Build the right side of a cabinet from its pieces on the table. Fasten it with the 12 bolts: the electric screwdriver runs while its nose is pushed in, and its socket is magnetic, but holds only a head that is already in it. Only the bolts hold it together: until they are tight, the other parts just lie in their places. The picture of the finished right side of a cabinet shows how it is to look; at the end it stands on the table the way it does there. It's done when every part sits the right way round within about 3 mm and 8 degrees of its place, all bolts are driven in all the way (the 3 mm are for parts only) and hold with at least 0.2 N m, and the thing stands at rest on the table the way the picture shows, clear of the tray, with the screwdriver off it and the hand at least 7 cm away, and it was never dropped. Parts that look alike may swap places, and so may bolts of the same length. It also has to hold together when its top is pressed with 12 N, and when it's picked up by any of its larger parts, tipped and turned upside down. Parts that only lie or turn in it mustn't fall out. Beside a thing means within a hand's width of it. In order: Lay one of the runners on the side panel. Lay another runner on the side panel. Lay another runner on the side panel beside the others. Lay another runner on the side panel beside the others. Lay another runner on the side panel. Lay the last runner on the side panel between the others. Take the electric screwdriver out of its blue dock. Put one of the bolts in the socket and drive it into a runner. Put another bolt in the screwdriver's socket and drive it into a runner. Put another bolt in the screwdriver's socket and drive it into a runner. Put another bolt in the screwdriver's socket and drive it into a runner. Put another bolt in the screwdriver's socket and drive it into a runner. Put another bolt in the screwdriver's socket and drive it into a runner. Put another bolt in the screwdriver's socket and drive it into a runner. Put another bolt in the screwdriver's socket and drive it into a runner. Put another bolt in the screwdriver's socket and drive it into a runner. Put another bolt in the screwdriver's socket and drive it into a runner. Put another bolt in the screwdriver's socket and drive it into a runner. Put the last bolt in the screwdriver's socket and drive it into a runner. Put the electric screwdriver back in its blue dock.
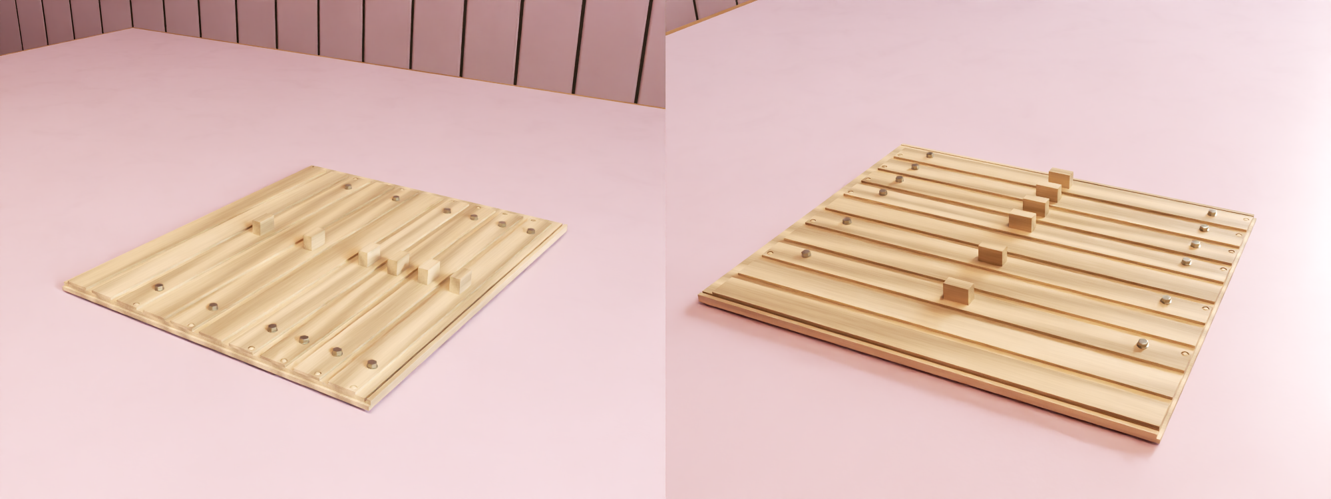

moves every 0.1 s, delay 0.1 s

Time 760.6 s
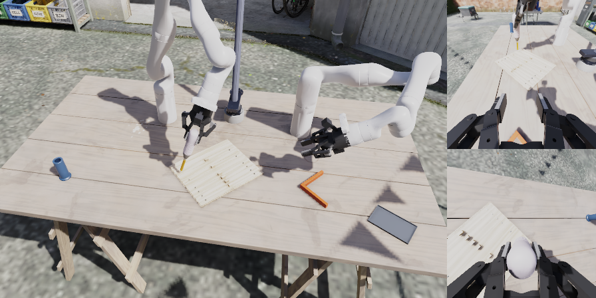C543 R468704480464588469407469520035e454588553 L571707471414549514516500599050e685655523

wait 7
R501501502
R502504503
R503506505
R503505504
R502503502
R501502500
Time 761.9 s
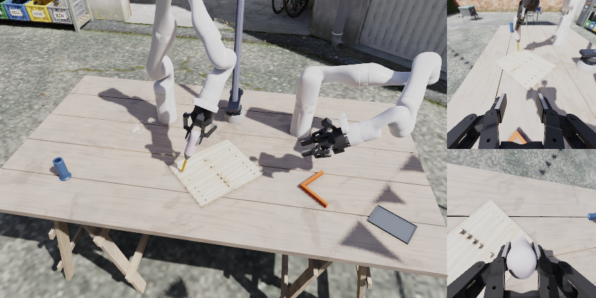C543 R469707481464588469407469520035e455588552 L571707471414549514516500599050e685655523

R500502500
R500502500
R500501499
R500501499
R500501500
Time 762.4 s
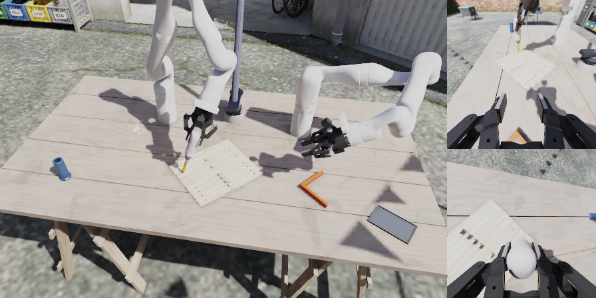C543 R470708481464588469407469520035e455589551 L571707471414549514516500599050e685655523

R499500500499500499500
R496498501499500497500
R491497501499500494500
R486496502498500491500
R483496502498500489500
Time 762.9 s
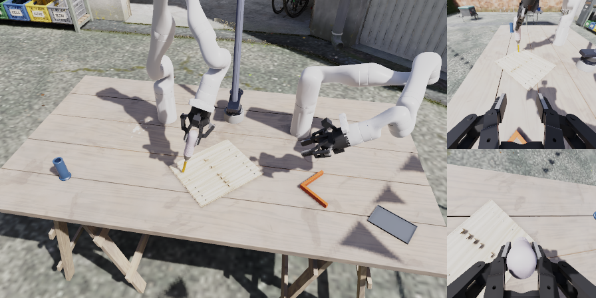C543 R466708482471590468405477520035e449586555 L571707471414549514516500599050e685655523

R481495503498500488500
R480496503498500488500
R482498503498500490500
R485499503498500492500
R490500502498501495500
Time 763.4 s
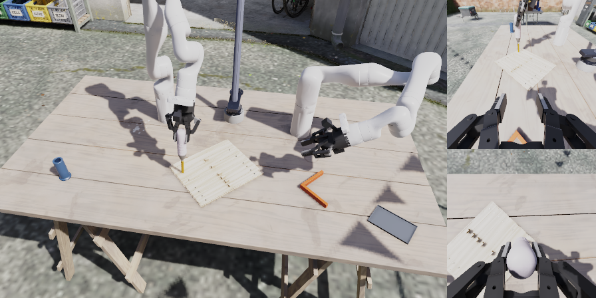C543 R456707483489593465402496520035e435582565 L572707471414549514516500599050e685655523

R494500501499501497500
hold
hold
hold
hold
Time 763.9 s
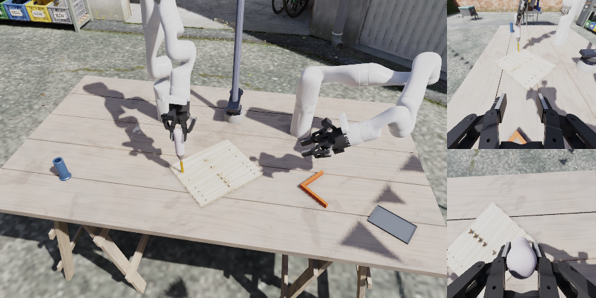C543 R455707484492593464402499521035e433582566 L571707471414549514516500599050e685655523

hold
hold
R500501500
R500503500
R499505500
R499506501
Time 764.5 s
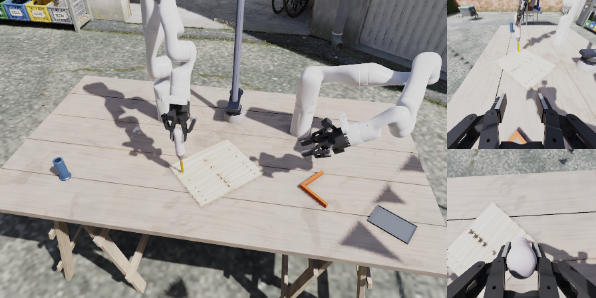C543 R455707484492593465402499521035e434582566 L571707471414549514516500599050e685655523

R499505501
R500505501
R500505500
hold
hold
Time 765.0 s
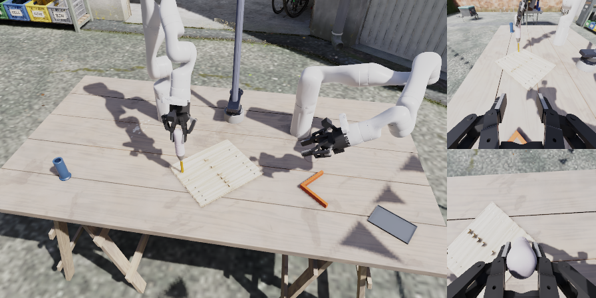C543 R455708484491593465402499521035e434582565 L571707471414549514516500599050e685655523

hold
R499505500
hold
R499505500
hold
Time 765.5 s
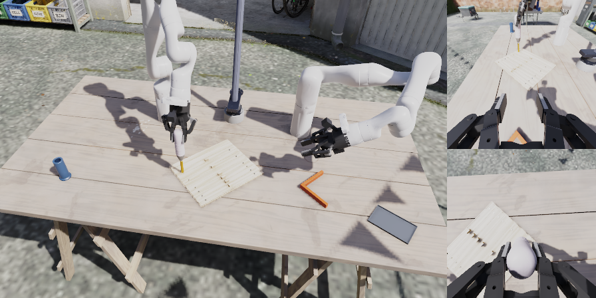C543 R455708483492593465402499521035e434582565 L571707471414549514516500599050e685655523

hold
hold
R500505500
hold
R499505500
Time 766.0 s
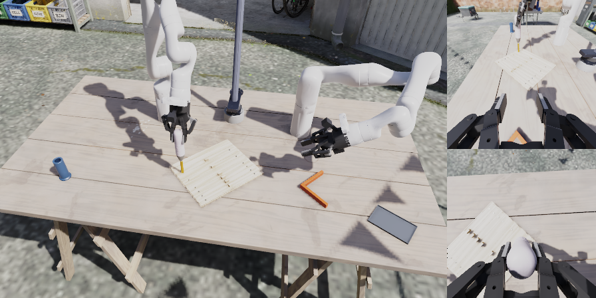C543 R455708483491593465402499521035e434582565 L571707471414549514516500599050e685655523

R499505500
hold
hold
hold
hold
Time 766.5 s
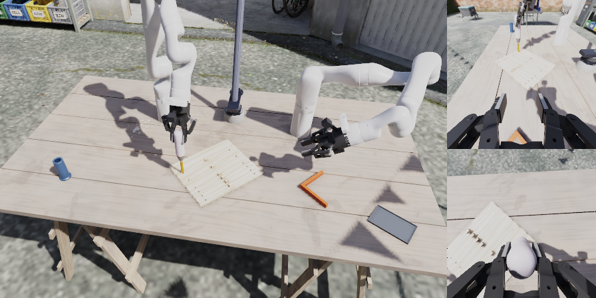C543 R455708483491593465402499521035e434582565 L571707471414549514516500599050e685655523

hold
hold
hold
hold
hold
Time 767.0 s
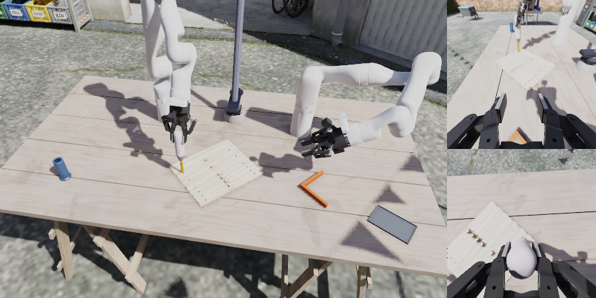C543 R455708483491593465402499521035e434582565 L571707471414549514516500599050e685655523

hold
hold
hold
hold
hold
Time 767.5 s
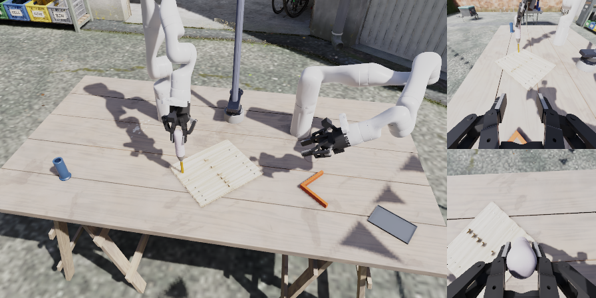C543 R455708483492593465402499520035e434582565 L571707471414549514516500599050e685655523

hold
hold
hold
hold
hold
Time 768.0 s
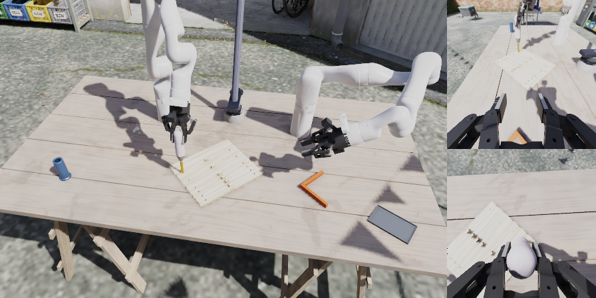C543 R455708483491593465402499521035e434582565 L571707471414549514516500599050e685655523

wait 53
R499503501
R499500501
R500498501500499501500
R502498500500500503500
R505500500500500504500
R508500498501500506500
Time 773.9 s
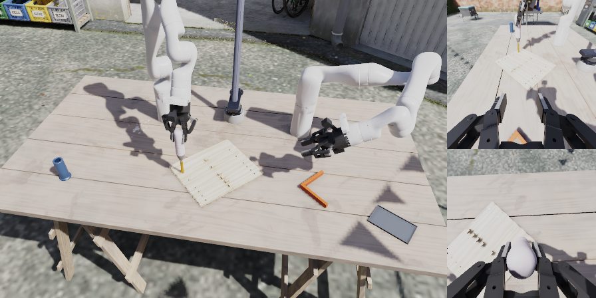C543 R456707484490593464402497521035e435582565 L571707471414549514516500599050e685655523

R511500498501500508500
R513501498501500509500
R513501497502500509500
R514502497502500510500
R514502498501500510500
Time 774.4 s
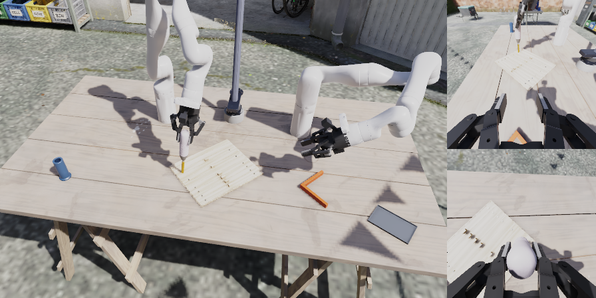C543 R462708482477591467404483521035e445585557 L571707471414549514516500599050e685655523

R513502497501500509500
R512502498501499508500
R512502498501499508500e526510490
R511502498500499508500
R509502498500500506500
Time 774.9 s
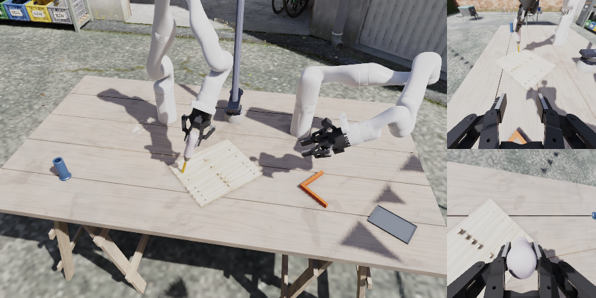C543 R469710481463588469407468520035e457590550 L571707471414549514516500599050e685655523

R507500499500500505500
R505498499500500504500
R504496499
R502495499500500502500
R502493500
